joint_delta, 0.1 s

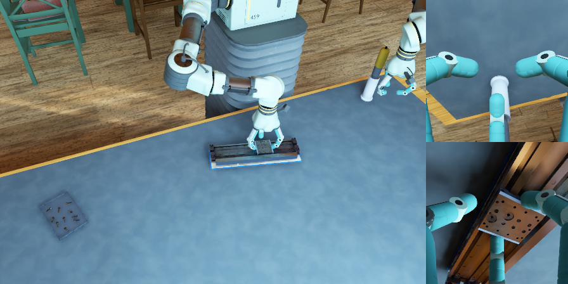R joints 80 36 -100 108 -132 93 -116, 455 -153 35, 2 -1 -100, 96 -29 2, 57, tips 0 -33 146, 33 18 146, -33 19 146. L joints 110 54 -124 104 -106 83 -61, 478 333 137, 0 0 -100, 14 -99 0, 43, tips 0 29 133, 26 -15 133, -26 -15 133. Torso joints 335. Base. Camera 1215 -636 986, -63 25 -73, 36 93 0

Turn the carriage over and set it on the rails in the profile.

R500496500497500501501498i498500500m501500500 L500500500500500500500499t500499500i501500500m500499500 B500500500
